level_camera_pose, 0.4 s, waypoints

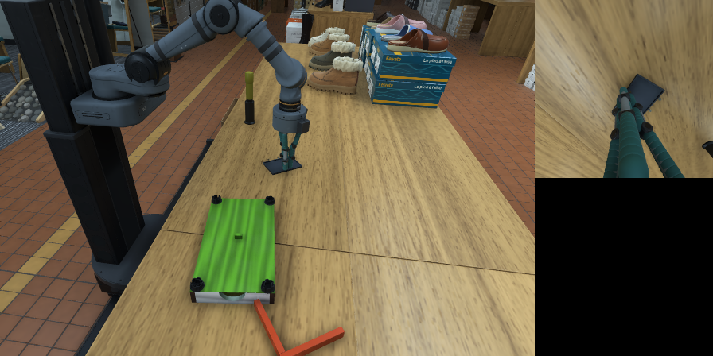R 74 579 919, 1 100 1, -99 1 -17, 9. Base. Camera 610, 1 57 82, 100 -2 0
R519645480501600501401501483009 B500500500

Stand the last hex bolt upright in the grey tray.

R519645478501600500401501512007
